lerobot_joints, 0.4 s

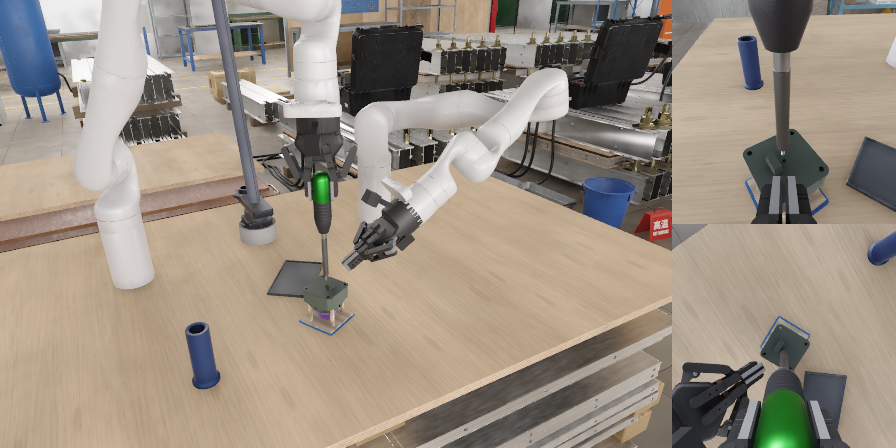R joints 46 26 6 76 -2 78 -72, 425 6 288, 1 0 -100, -52 -86 0, 32. L joints -43 80 -78 117 43 26 52, 430 67 124, -5 -84 -54, -100 7 -1, 2. Camera 1184 -330 605, -82 39 -43, 45 89 -3
{"right_j1.pos": 46.2, "right_j2.pos": 26.4, "right_j3.pos": 5.7, "right_j4.pos": 75.9, "right_j5.pos": -2.2, "right_j6.pos": 77.7, "right_j7.pos": -71.9, "right_grip.pos": 38, "left_j1.pos": -42.5, "left_j2.pos": 79.8, "left_j3.pos": -78.5, "left_j4.pos": 117.0, "left_j5.pos": 43.3, "left_j6.pos": 26.3, "left_j7.pos": 51.8, "left_grip.pos": 2}

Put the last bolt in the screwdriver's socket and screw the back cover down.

{"right_j1.pos": 46.1, "right_j2.pos": 26.6, "right_j3.pos": 5.6, "right_j4.pos": 77.1, "right_j5.pos": -2.2, "right_j6.pos": 76.3, "right_j7.pos": -71.8, "right_grip.pos": 0, "left_j1.pos": -42.5, "left_j2.pos": 79.8, "left_j3.pos": -78.5, "left_j4.pos": 117.0, "left_j5.pos": 43.3, "left_j6.pos": 26.3, "left_j7.pos": 51.8, "left_grip.pos": 7}
